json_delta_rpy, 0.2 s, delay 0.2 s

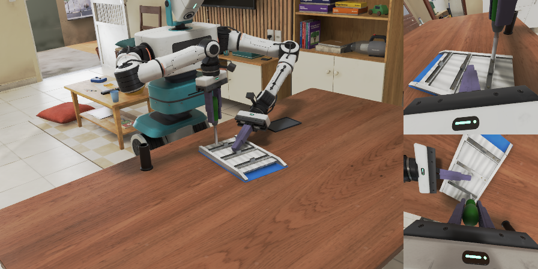R 386 -114 147, 1 1 -100, 21 -98 0, 35. L 450 -75 29, 19 -87 -46, -98 -21 -1, 0. Base. Camera 1553 -1097 722, -73 57 -39, 64 77 -7

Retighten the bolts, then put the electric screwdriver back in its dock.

{"right": {"position": {"x": 0.6, "y": 0.2, "z": -6.6}, "grip": 0.00}, "left": {"position": {"x": 0.4, "y": 0.1, "z": 0.5}}}
